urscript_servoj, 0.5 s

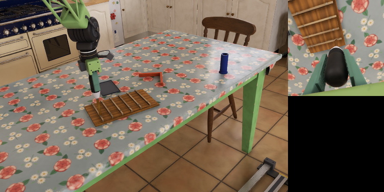R joints 0 39 104 -1 36 49, 851 -2 158, 2 -1 -100, -75 -66 -1, 36. Torso joints 609. Base. Camera 28 -458 633, 83 26 -50, 25 -96 -7
servoj([-0.0001, 0.6812, 1.8071, -0.0095, 0.6367, 0.8621])
rq_move(167)
set_torso([0.609])
set_base([0.000, 0.000, 0.0000])

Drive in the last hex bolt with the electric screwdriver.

servoj([-0.0004, 0.6884, 1.8054, -0.0114, 0.6384, 0.8648])
rq_move(255)
set_base([0.000, 0.000, -0.0003])
